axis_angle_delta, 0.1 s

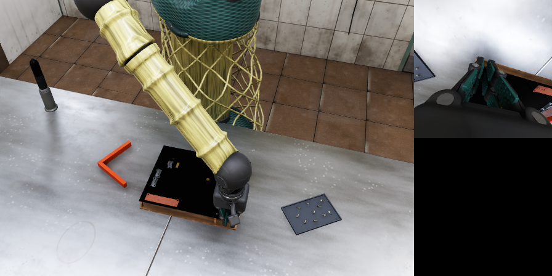R 829 -299 833, -9 6 -99, -59 -81 1, 9. Base. Camera 1346 -575 1762, -64 26 -73, 38 93 0

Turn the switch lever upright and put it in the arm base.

position: 0.0 -0.1 -0.3; gripper: 0.0
base: 0.0 0.0 0.0
